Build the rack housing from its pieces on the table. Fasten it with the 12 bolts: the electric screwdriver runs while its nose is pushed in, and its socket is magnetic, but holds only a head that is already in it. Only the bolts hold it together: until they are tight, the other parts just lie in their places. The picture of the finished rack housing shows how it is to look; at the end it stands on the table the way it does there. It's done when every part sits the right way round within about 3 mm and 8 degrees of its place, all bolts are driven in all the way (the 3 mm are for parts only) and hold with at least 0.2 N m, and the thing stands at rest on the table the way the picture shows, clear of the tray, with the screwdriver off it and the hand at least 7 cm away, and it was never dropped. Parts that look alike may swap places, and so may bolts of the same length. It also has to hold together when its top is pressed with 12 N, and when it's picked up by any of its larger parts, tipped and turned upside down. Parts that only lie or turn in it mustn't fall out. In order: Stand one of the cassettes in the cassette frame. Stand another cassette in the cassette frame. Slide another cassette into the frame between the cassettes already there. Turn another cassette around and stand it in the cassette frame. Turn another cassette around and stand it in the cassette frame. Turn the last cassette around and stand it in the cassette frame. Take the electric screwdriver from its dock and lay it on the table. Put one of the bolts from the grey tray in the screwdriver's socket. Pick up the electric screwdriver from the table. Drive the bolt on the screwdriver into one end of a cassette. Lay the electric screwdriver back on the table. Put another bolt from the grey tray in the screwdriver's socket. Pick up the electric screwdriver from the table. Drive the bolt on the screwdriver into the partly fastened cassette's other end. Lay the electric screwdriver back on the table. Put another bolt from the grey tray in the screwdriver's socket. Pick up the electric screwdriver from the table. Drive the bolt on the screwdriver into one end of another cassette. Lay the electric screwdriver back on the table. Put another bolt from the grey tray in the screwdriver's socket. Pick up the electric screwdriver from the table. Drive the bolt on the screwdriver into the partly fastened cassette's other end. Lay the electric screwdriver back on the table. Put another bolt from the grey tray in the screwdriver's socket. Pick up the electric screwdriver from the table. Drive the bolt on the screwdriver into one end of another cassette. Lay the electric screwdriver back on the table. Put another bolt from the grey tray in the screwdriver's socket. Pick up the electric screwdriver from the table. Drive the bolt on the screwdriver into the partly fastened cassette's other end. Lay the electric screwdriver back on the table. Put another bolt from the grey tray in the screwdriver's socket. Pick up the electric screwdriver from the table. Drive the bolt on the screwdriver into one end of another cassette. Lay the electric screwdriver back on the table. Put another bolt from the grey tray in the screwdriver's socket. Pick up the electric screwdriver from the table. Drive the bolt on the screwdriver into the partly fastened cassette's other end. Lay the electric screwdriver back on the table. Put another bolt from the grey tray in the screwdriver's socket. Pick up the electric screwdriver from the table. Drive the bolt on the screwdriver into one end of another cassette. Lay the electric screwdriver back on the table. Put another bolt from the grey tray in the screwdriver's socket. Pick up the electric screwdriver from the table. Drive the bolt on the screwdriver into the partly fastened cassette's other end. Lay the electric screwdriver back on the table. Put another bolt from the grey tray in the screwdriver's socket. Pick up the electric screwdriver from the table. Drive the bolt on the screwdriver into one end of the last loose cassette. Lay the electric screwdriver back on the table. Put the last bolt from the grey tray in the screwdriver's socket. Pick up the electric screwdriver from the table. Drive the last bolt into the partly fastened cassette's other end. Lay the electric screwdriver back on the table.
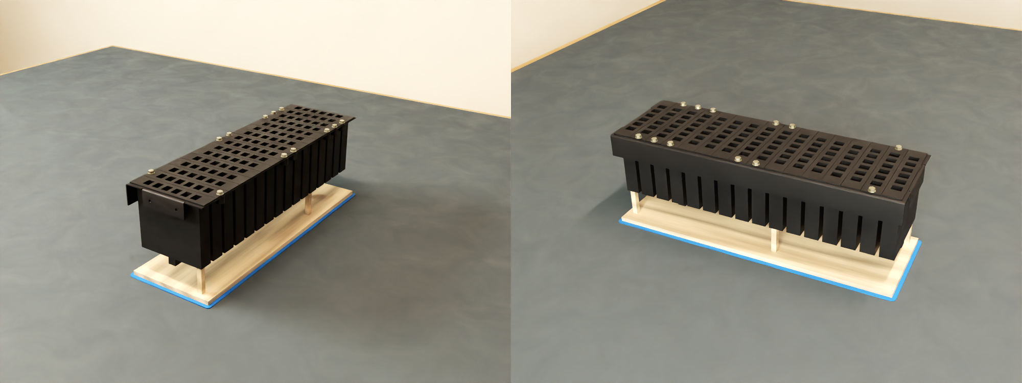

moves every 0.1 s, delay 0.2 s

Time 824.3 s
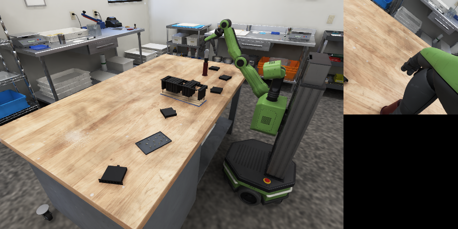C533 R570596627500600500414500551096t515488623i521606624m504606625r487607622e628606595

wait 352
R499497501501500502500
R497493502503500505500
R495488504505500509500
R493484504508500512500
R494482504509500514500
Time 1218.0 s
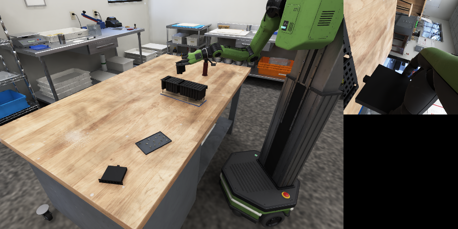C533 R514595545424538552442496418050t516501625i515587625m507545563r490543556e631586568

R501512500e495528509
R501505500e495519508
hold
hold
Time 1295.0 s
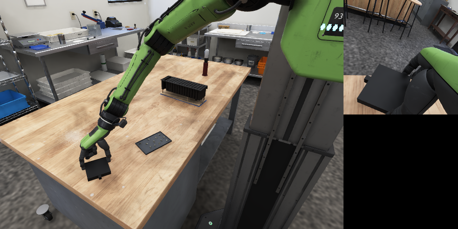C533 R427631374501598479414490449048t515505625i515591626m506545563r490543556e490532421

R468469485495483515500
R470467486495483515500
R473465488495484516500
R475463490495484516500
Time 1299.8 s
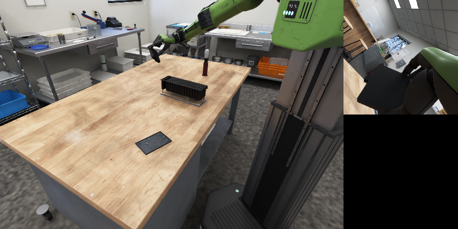C533 R478573542425566490453437438048t515504624i515591626m506545563r490543556e544527502

R488499491500498500500 B501501441
R485499490500497500500 B501501449
R481500488500497500500 B500501458
R479500487500496500500 B500501467
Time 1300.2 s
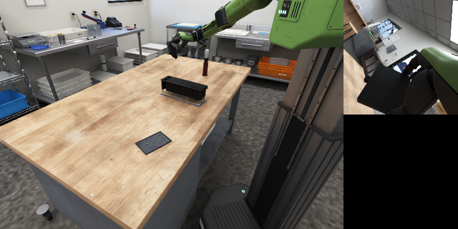C533 R504573561425566502443437447048t515504624i515591626m506545563r490543556e566527513

R478499486501496500500 B500501476
R476499484501496500500 B501501486
R475499483500496500500
R476498484500496500500
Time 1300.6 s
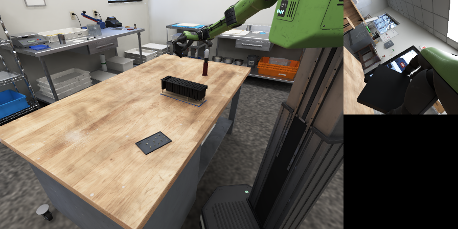C533 R510573565425566505441438448048t515504624i515591626m506545563r490543556e579526517

R483498487
R492499493
R497499497500499500500t502531497
hold
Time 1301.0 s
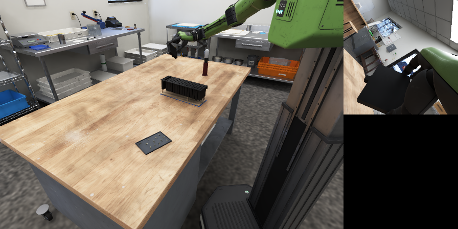C533 R501573559425566502444438446048t515504624i515591626m506545563r490543556e580525518

hold
R500500499
hold
hold
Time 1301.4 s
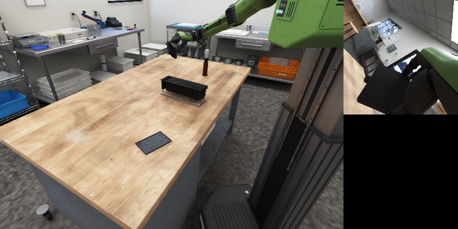C533 R501573559425566502444438446048t516504625i515591626m506545563r490543556e580524518

B500500500
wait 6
R500502500
R500509500
R500518500e500518500
R500524500e500524500
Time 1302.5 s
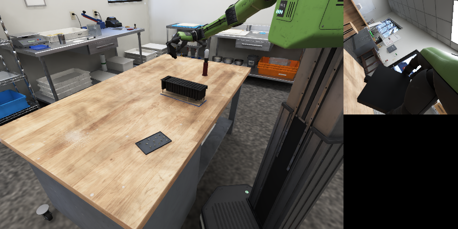C533 R501573559425566502444438445048t516504625i515591626m506545563r490543556e580525518

R500527500e500527500
R500526500e500528500
R499523500e499526501
R499517500e499520501
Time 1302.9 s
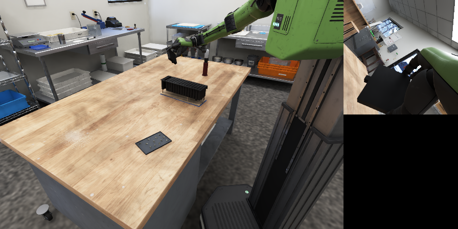C533 R501583559425566502444438446048t516504625i515591626m506545563r490543556e580534518

R500509500
hold
hold
hold
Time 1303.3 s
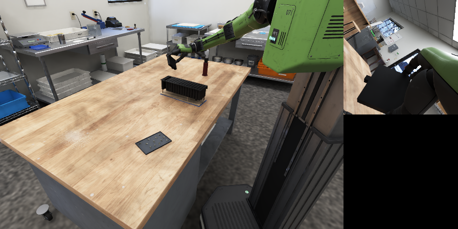C533 R500591559425566502444438446048t516504625i515591626m506545563r490543556e580543518

hold
hold
Ri501471498
R498503500503500500500
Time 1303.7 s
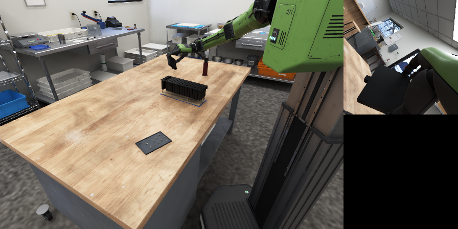C533 R501591559425566502444438446048t516504625i515591626m506545563r490543556e580542518

R494507501508501500500
R490511502514501501500
R487513503520501501500
R486513504523502500500
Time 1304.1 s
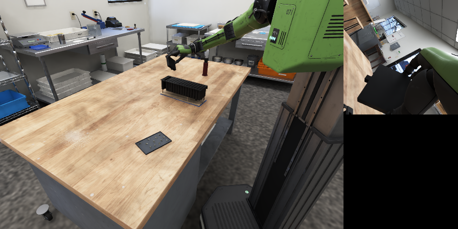C533 R499593559425565508443442441048t516504625i514591626m506545563r490543556e580542518

R488513503523502499500
R491515501523501499500
R491514500523500499500
R493512501521500498500
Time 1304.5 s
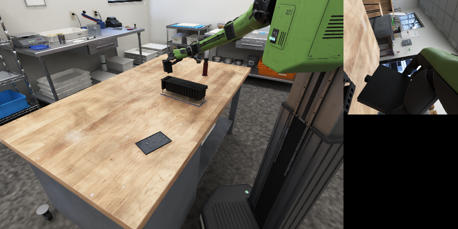C533 R494599562426559531442465427048t516504625i514591626m506545563r490543556e582543518

R495510501518499498500
R497507500514499498500
R498505500510500498500
R499502500505500499500
